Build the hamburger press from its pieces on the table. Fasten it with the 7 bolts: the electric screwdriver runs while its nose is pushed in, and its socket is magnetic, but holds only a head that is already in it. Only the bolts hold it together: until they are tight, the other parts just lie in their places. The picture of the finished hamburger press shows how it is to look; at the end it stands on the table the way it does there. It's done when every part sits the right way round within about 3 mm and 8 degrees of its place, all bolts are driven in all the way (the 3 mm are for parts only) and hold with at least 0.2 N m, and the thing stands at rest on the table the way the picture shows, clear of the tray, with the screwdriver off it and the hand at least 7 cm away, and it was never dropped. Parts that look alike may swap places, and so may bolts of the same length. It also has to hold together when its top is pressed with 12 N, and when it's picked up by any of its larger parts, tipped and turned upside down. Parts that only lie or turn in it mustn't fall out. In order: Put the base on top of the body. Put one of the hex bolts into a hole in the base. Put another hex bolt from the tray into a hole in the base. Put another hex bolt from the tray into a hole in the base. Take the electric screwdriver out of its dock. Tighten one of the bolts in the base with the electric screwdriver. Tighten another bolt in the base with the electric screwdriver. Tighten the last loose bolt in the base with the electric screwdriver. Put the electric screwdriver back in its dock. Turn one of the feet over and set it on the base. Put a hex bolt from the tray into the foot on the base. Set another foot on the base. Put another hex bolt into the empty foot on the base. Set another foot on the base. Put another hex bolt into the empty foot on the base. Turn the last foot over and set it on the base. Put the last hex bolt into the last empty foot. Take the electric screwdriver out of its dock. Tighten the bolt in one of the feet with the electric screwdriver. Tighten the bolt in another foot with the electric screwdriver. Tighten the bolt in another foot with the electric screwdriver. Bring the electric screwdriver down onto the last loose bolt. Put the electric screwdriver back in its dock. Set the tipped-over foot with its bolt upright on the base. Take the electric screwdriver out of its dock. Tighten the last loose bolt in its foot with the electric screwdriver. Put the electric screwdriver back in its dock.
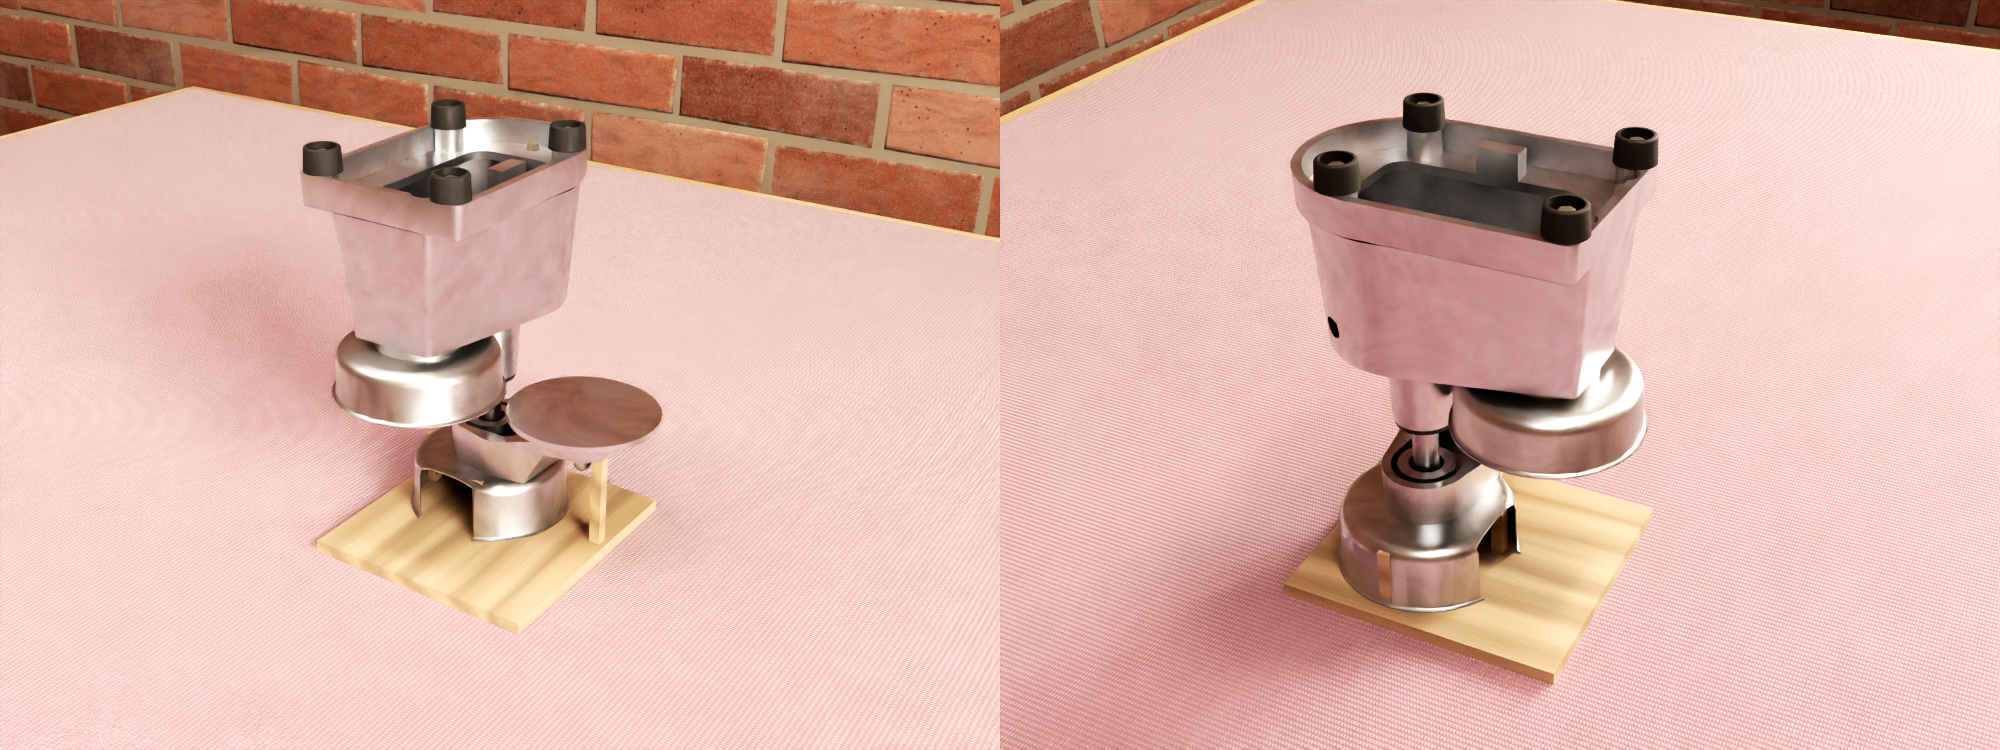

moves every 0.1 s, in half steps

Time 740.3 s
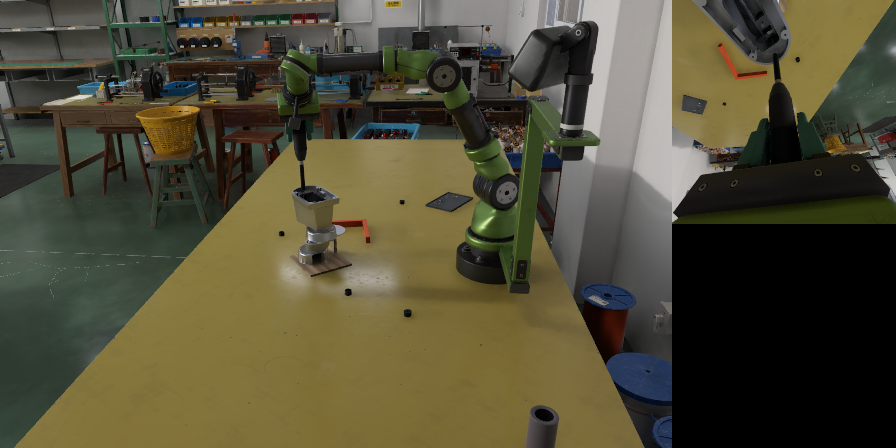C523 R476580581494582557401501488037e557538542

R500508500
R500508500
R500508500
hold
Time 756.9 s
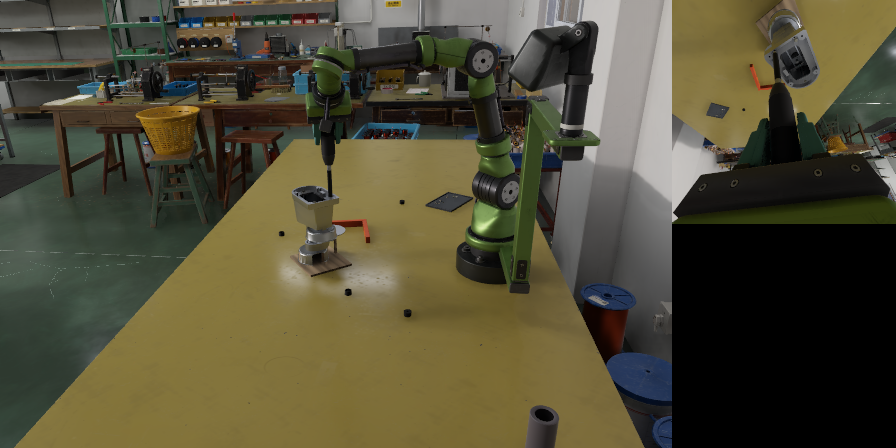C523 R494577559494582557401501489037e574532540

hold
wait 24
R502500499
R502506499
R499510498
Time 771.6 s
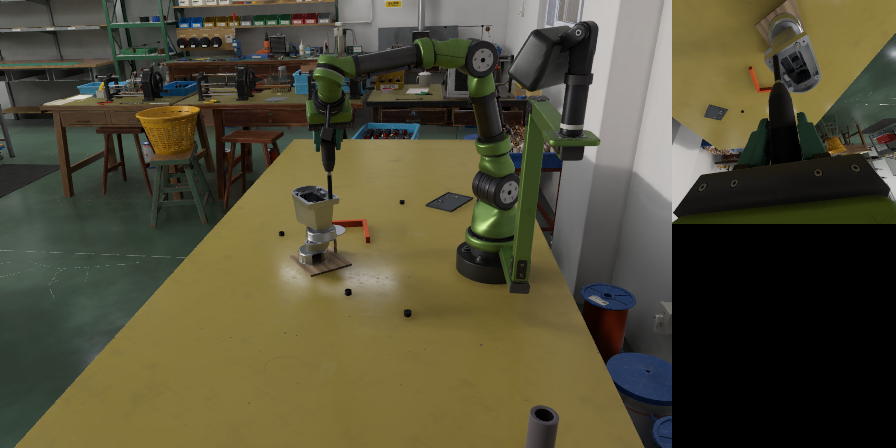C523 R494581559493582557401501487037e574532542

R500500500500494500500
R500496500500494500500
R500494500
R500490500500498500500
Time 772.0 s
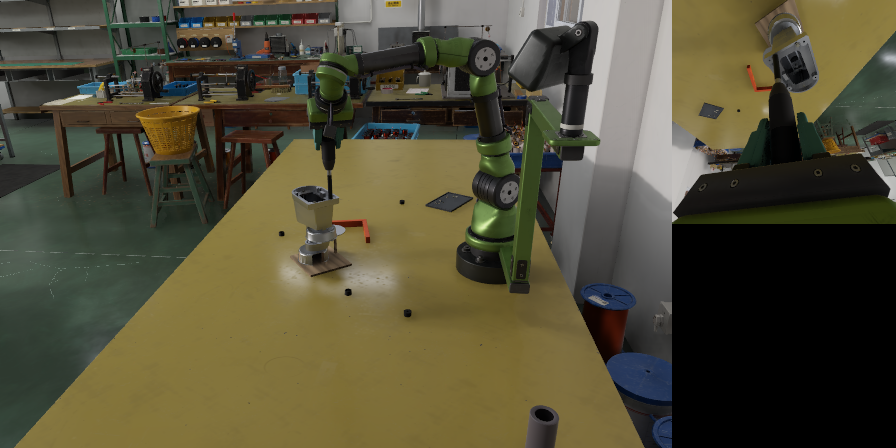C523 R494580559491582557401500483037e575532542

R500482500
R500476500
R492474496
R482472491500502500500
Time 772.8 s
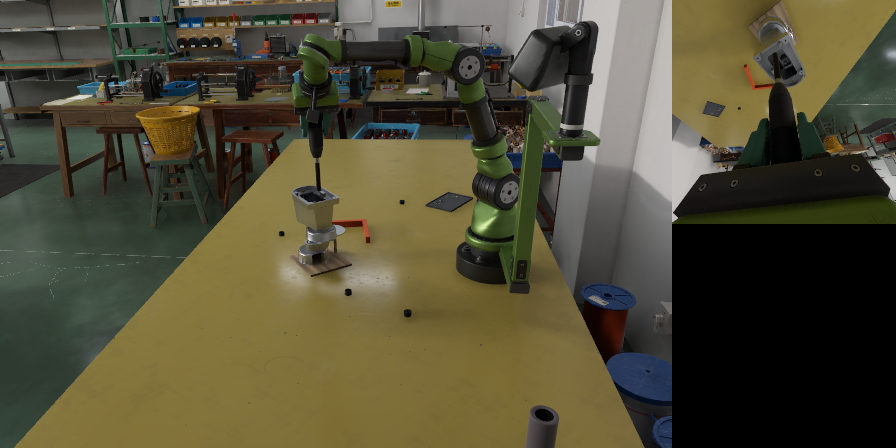C523 R487571555493582557401501487037e565535538

R487496493
hold
hold
hold
Re495500507
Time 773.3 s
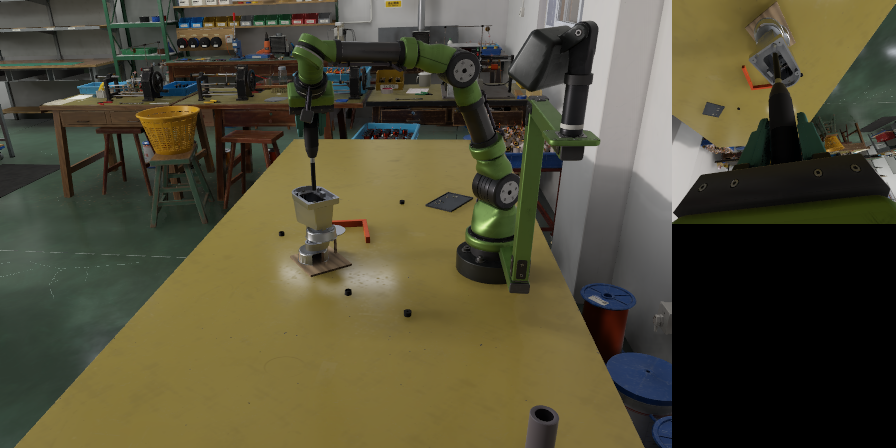C523 R484571554493582557401500488037e563536537

hold
hold
hold
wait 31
R499500498
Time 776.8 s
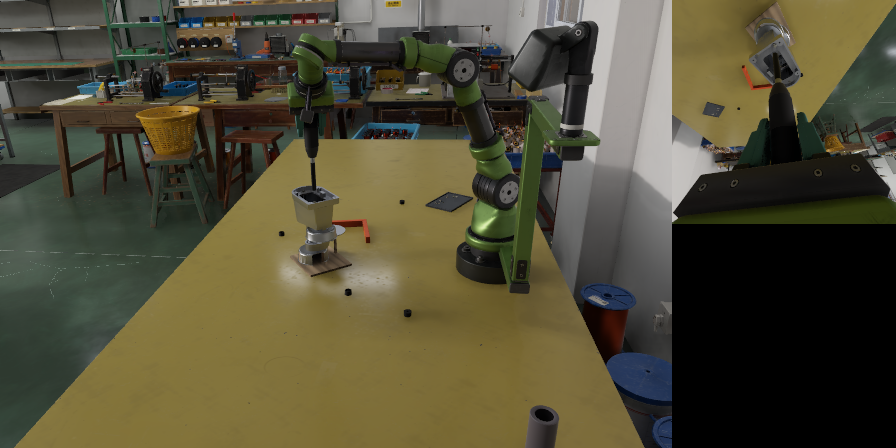C523 R484571554493582557401500488037e563536538

R499502498502500499500
R497508500500500497500
R497512500500500497500
R496514498500500497500
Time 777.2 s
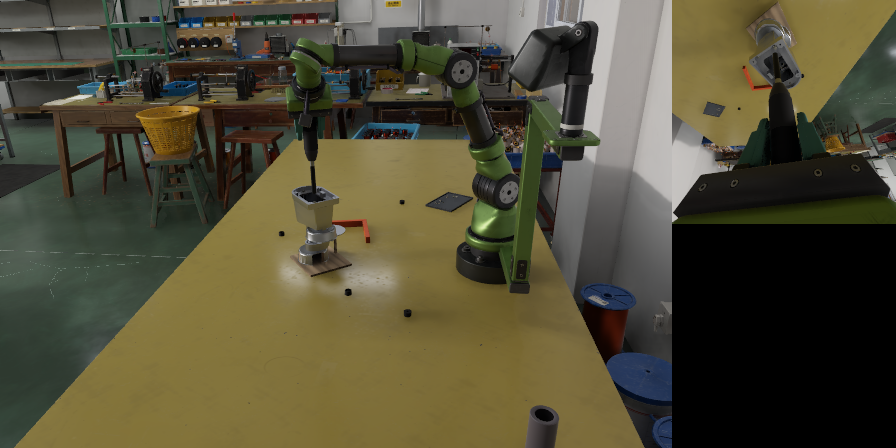C523 R484573554495582557401502488037e562536537

R496516498502500496500
R494516499
R494514499500500497500
R497510500
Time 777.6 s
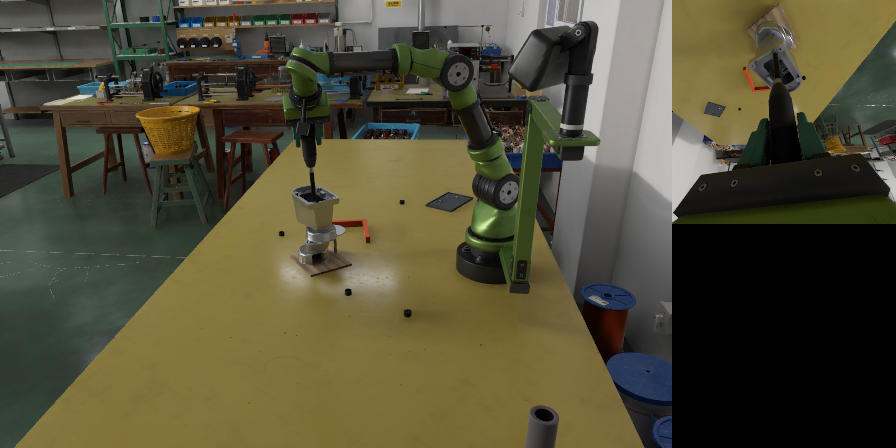C523 R483577553497581558401505489037e560537536

R499506498
hold
hold
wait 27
R501498502
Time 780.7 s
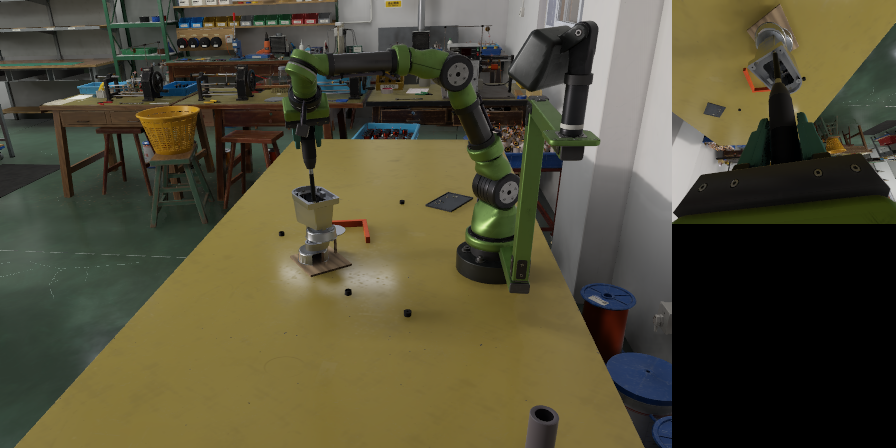C523 R483577553497582558401504489037e560538536

hold
hold
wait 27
R500500500
R500502500
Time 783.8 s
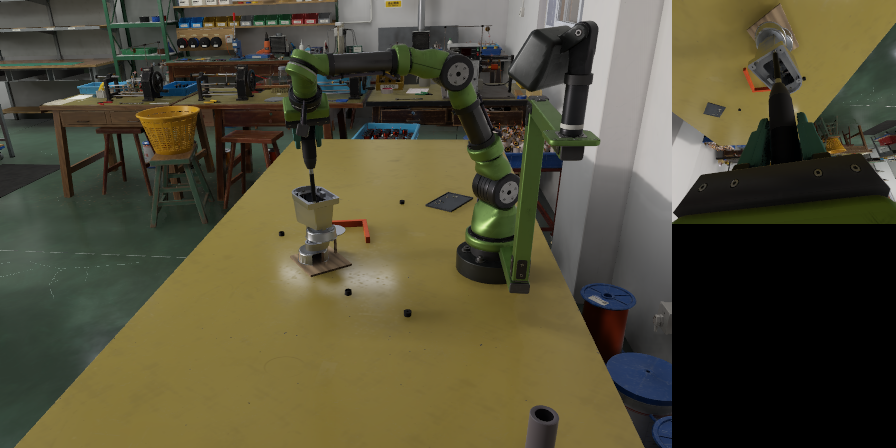C523 R483578553497581558401504489037e560537537

R500504500
R500504500
R500506500
R500506500
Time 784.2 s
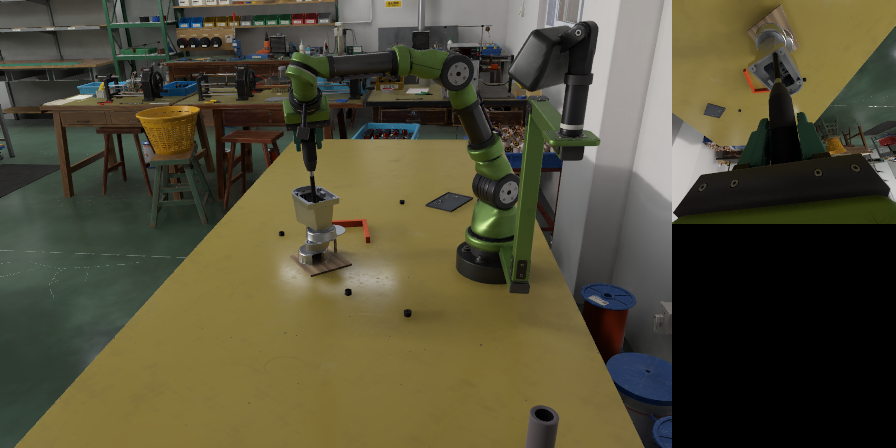C523 R483579553497582558401505488037e560537537

R500506500
R500508500
hold
R500506500
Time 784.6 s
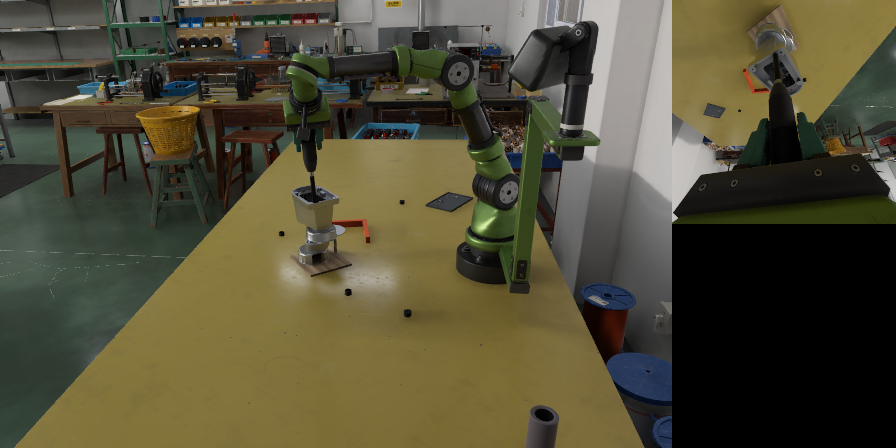C523 R483579553497582558401505488037e560537537

R503506500501500502500
R506506501501500504500
R506506501501500504500
R504504502501500504500
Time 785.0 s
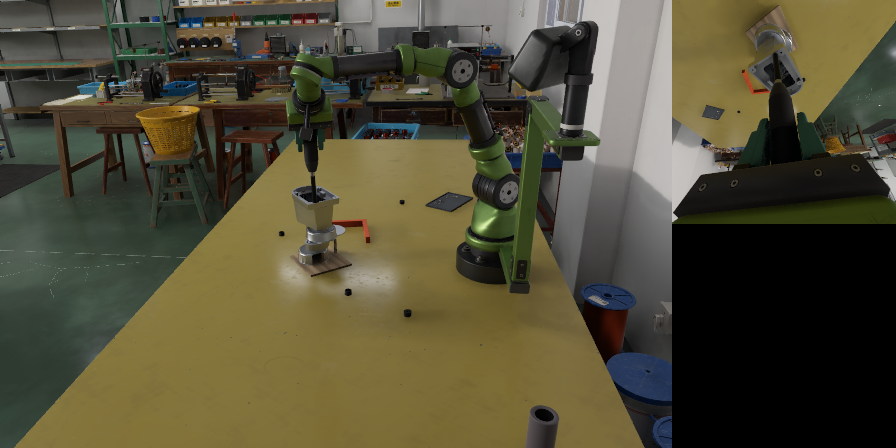C523 R484579553495582558401502488037e562536537

R504504502
hold
hold
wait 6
R498508501
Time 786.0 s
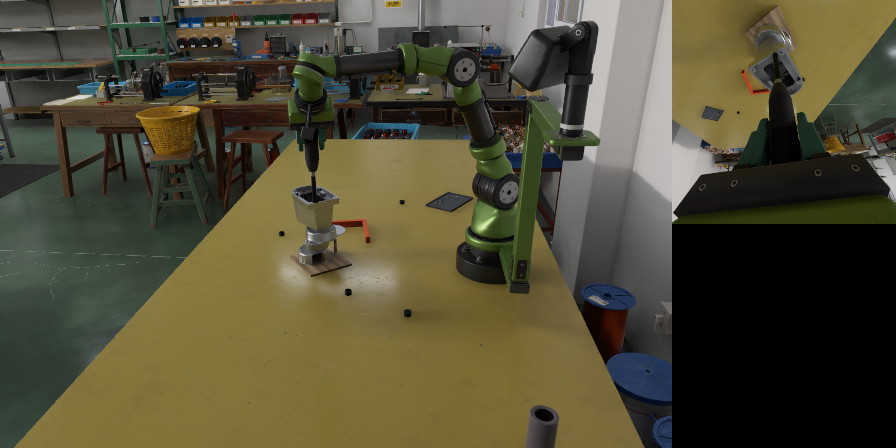C523 R484579554494582557401501488037e564536538

R498510501
hold
R500510500
hold
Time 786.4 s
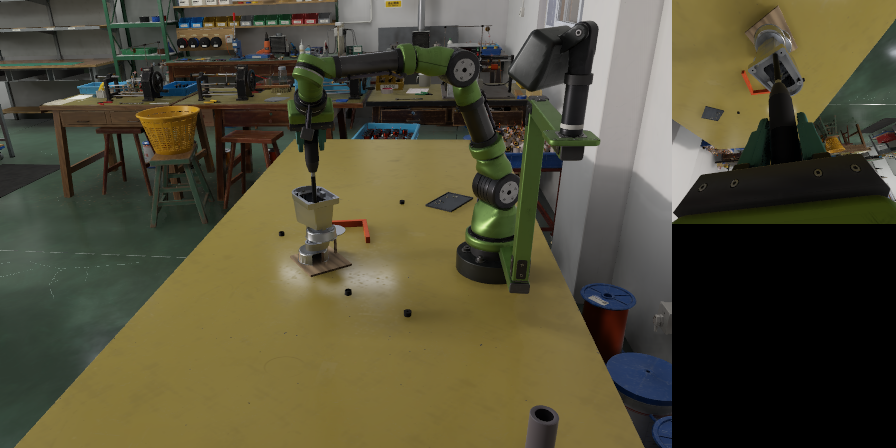C523 R484580554494582557401501488037e563536538

R500510500
hold
R500510503
hold
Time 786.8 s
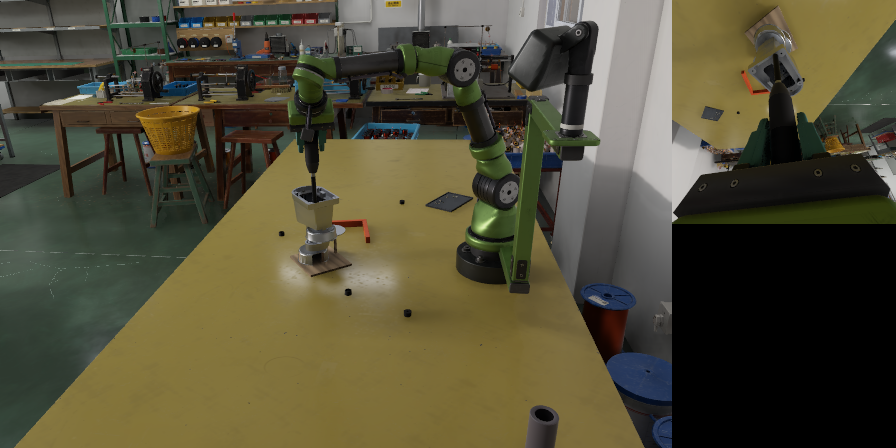C523 R484580554494582557401501488037e564536538

hold
R500510500
hold
hold
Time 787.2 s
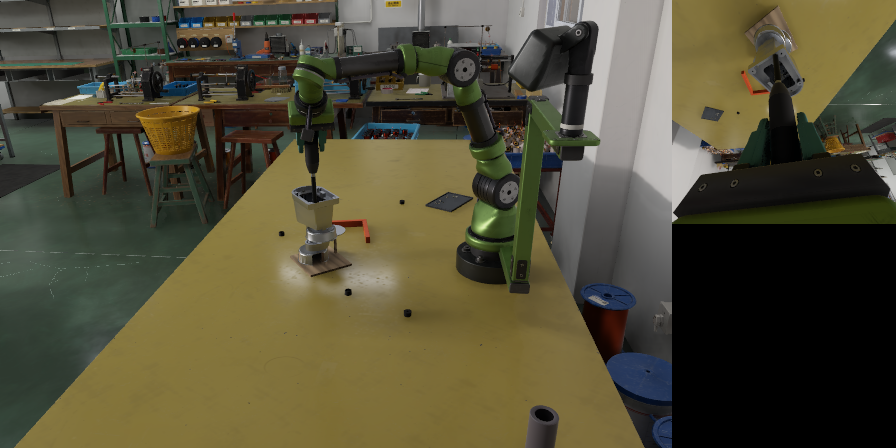C523 R484580554494582558401501488037e564536538

hold
hold
R498510501
hold
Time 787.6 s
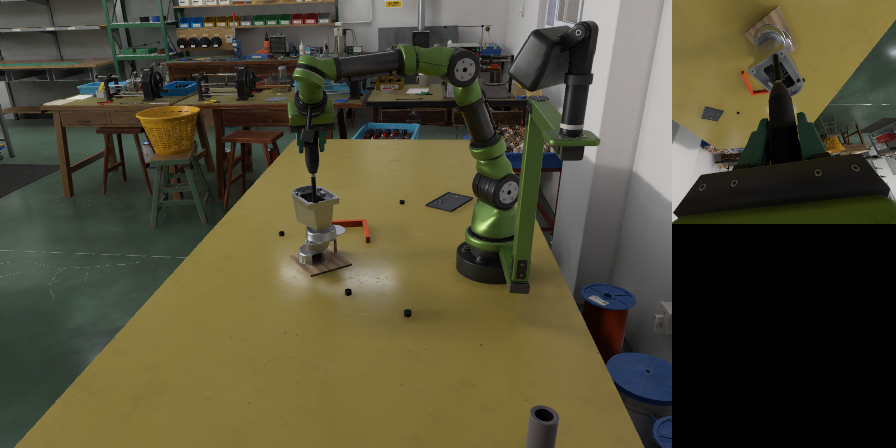C523 R484580554494582558401501488037e564536538

hold
R501510502
hold
hold
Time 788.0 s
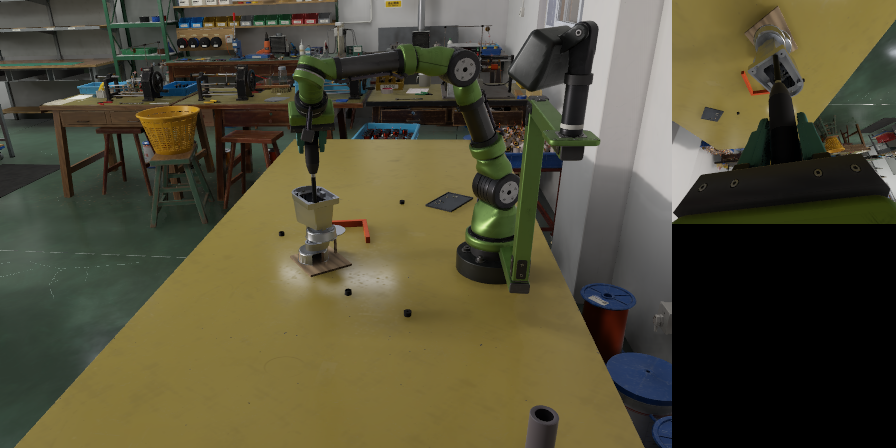C523 R484580554494582557401501488037e564536538

R498512501
hold
hold
hold
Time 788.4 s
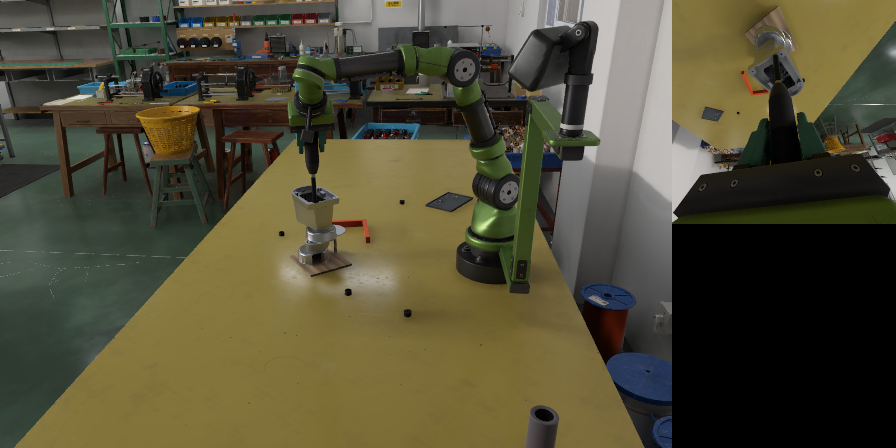C523 R484581554494582557401501488037e564536538

hold
hold
hold
hold
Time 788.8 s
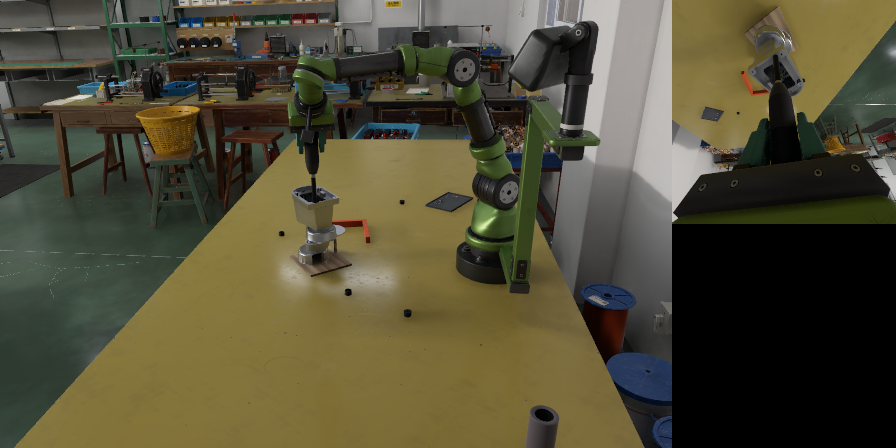C523 R484581554494582557401501488037e564536538

hold
Re502500490
hold
R500508500
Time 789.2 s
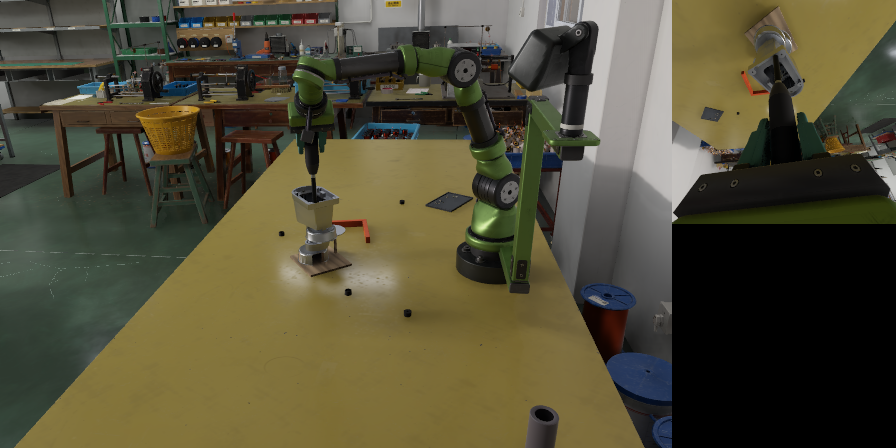C523 R484581554494582557401501488037e564536537

hold
R500510503
R500512503
hold
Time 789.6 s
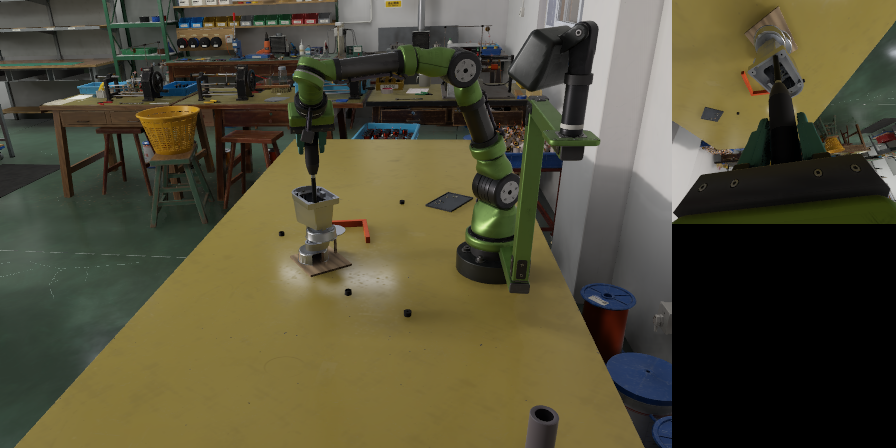C523 R484581554494582557401501488037e564536537

hold
hold
R500512500
hold
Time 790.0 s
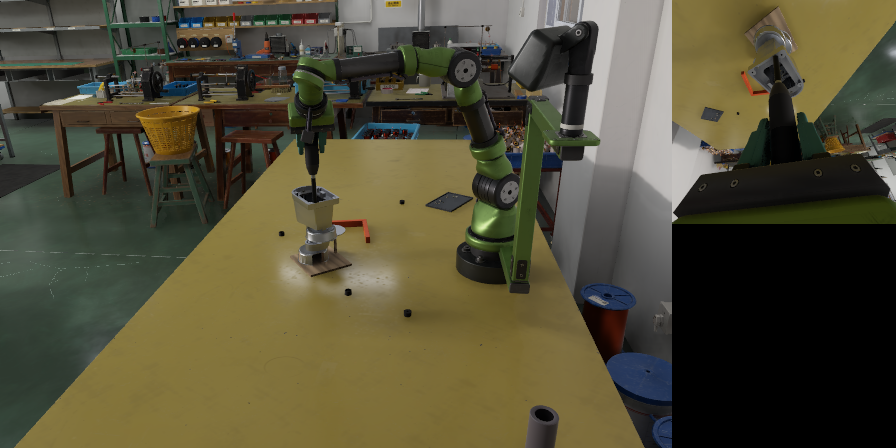C523 R484581554494582558401501488037e564536537

hold
R500510503500502500500
hold
R501512502
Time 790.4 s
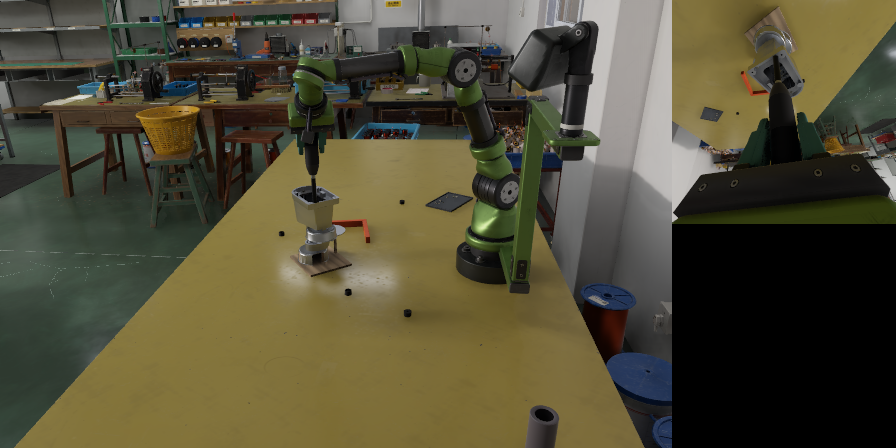C523 R484581554494582557401501488037e564536537

hold
R500510500
hold
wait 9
R498508501500498500500
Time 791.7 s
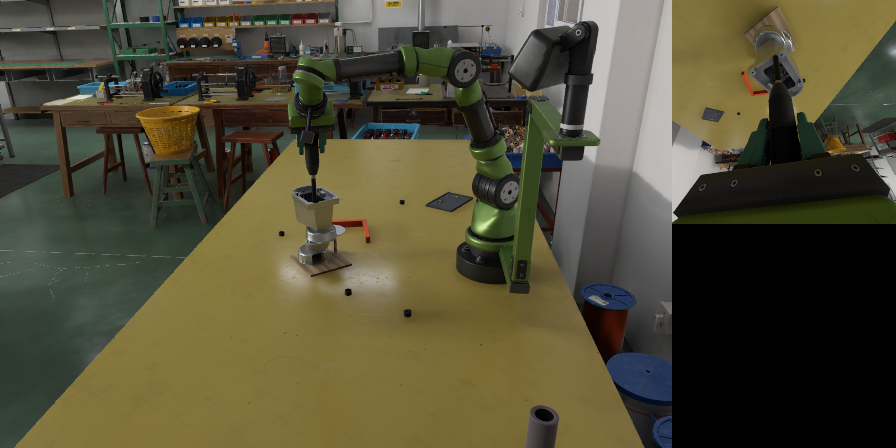C523 R484581554494582557401501489037e564536537

R498506501500496500500
R500504500500494500500
R500500500501494502500
R499498498500494500500
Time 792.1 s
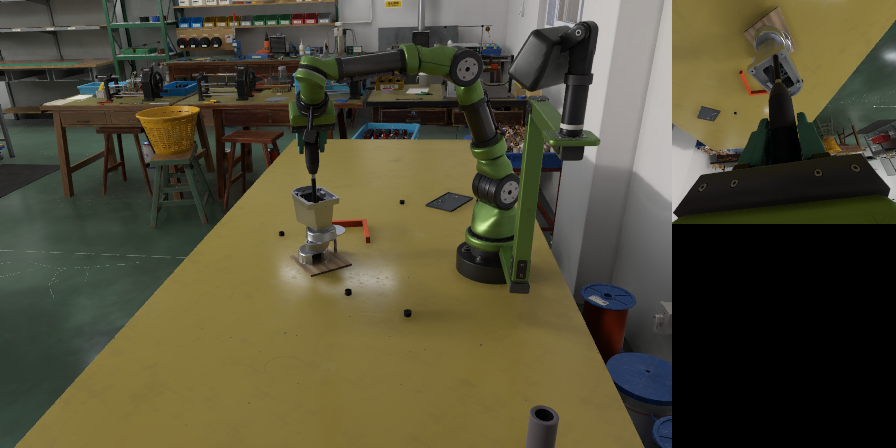C523 R484581554492582557401500485037e565535537

R497496500502496499500
R500494500
R500488500
R500484500500498500500
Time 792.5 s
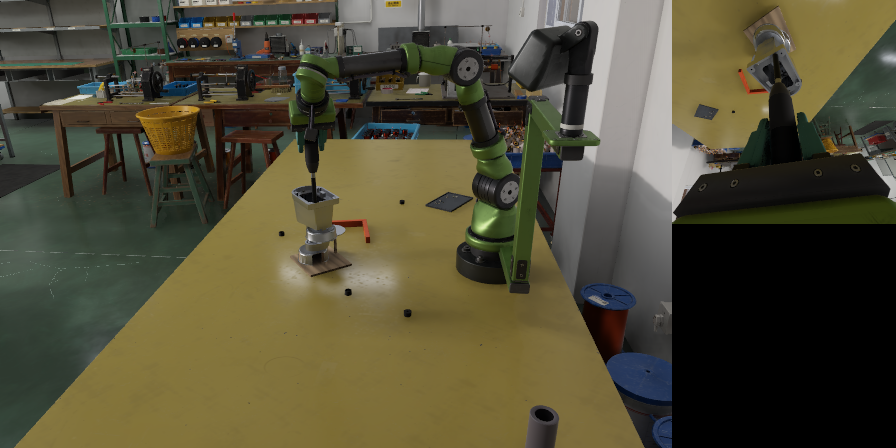C523 R484579554491581557401501483037e565535537

R500486500
R500486500
R500488500
R500492500
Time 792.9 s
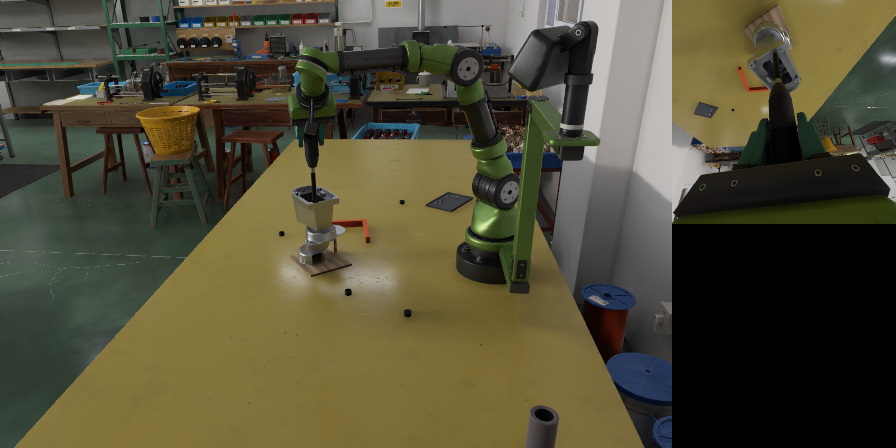C523 R484577554491582557402501482037e565535537

hold
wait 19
R500498500
R500494500
R499490498
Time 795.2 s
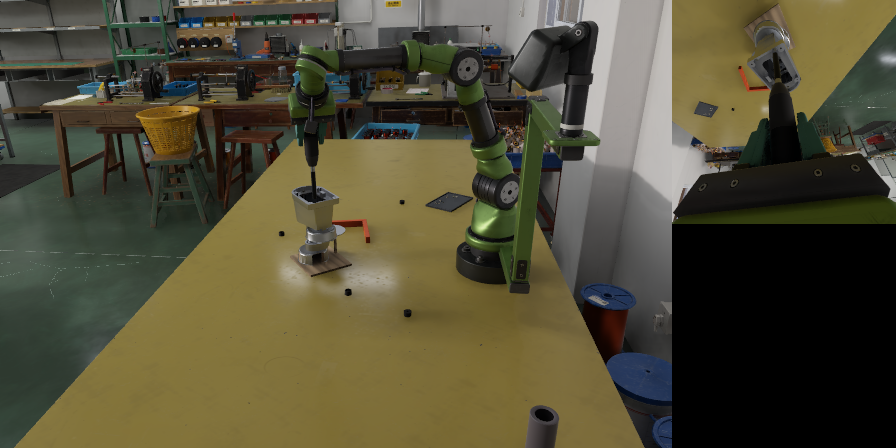C523 R484576554491582557402501482037e565535537

R502486493500498500500
R506484488500492497500
R511486476501482494500
R517490461501474492500
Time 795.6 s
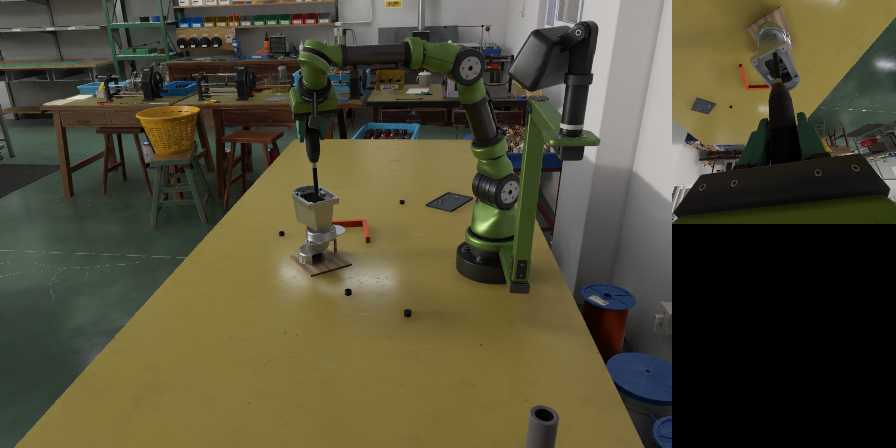C523 R485573551488582557403503476037e567535537

R524492444500464487500
R530496435500456484500
R535504425501448482500
R540512419502442480500
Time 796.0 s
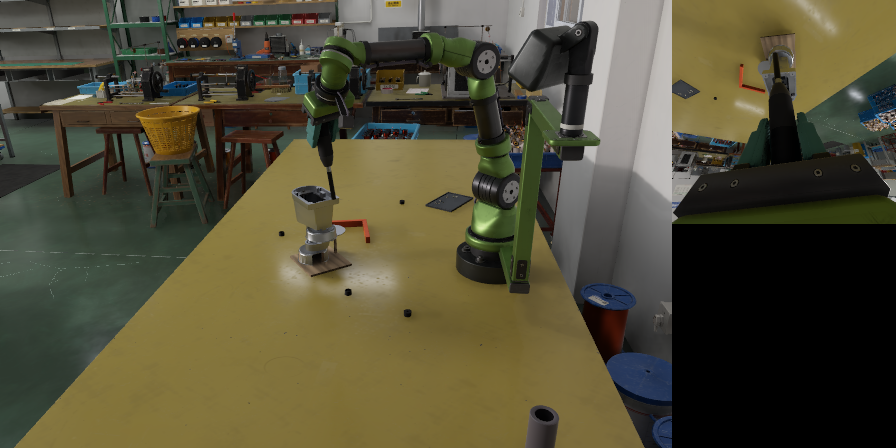C523 R491573537480583552417514445037e574532538

R542516415502442480500
R543516414499442480500
R543516414499440480500
R543516414501440482500
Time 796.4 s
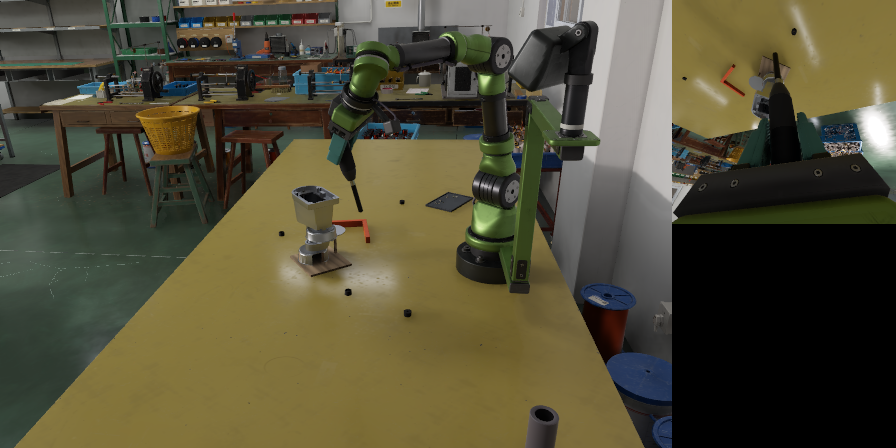C523 R500576520472586542448523418037e581531540

R544514411501442482500
R544512411499442483500
R545516409497440484500
R547518408497440484500
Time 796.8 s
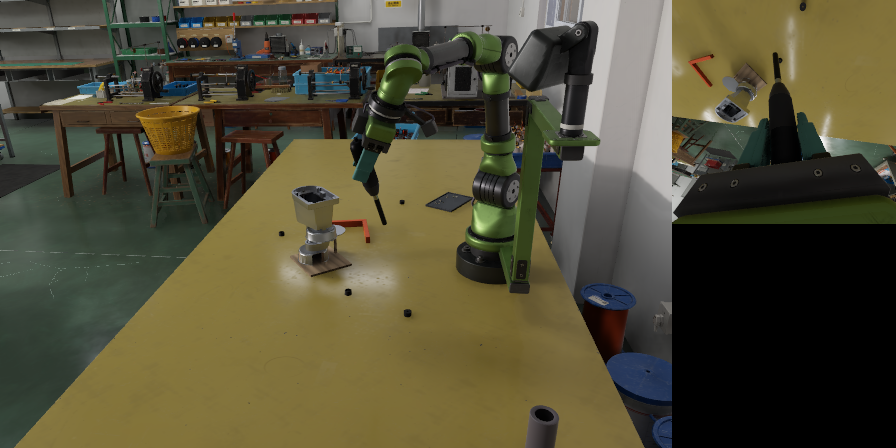C523 R511580498467591526499527404037e583530539

R548518407497440484500
R547518405497440484500
R547518405496440485500
R547518405494440487500
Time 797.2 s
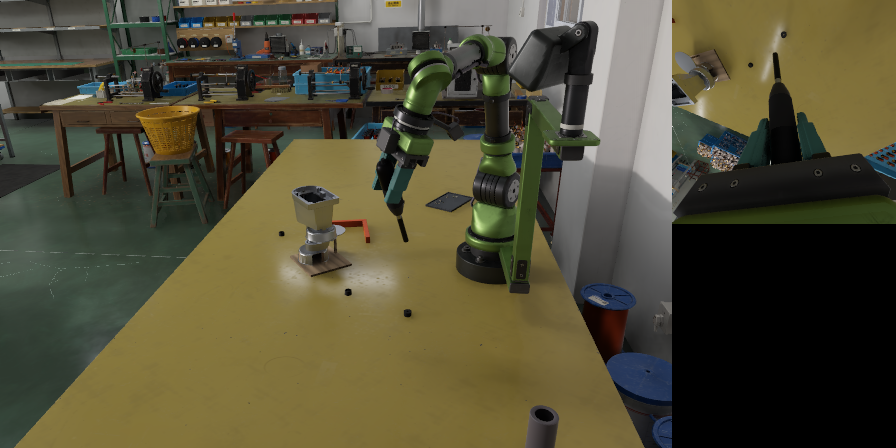C523 R521585477470595509546523414037e582531536

R548516407493440488500e482506484
R551516407493440488500
R549514409491442489500
R551514404490442490500
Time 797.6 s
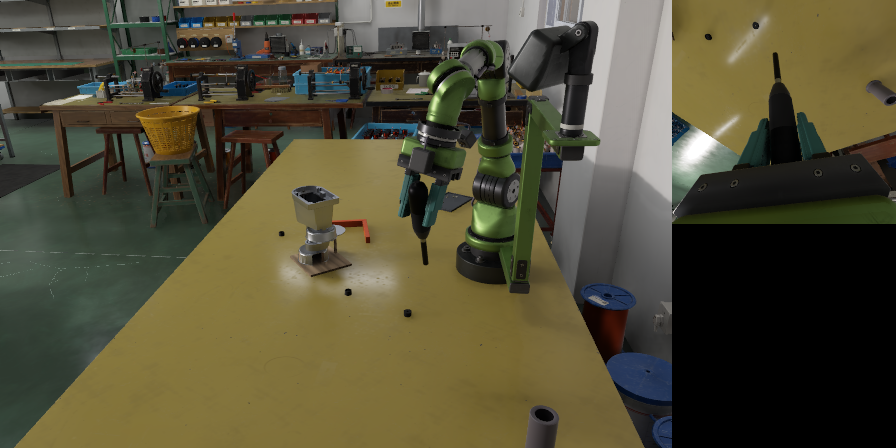C523 R533589456479597491581513443037e578533531

R553512403487442490500
R554512405487444490500
R551510404485444491500
R550512406484446493500e458528457
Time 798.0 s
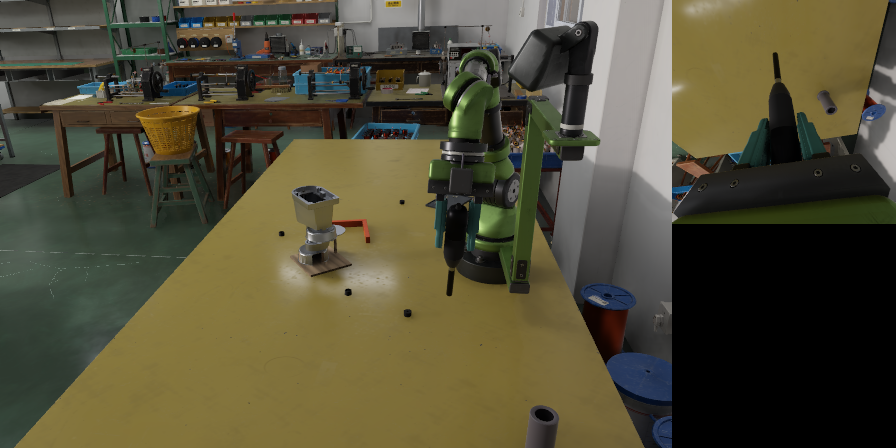C523 R544592434493597475599503483037e572537523

R548512407482448491500
R548512410480448491500
R554514410478450492500
R556514411478452492500
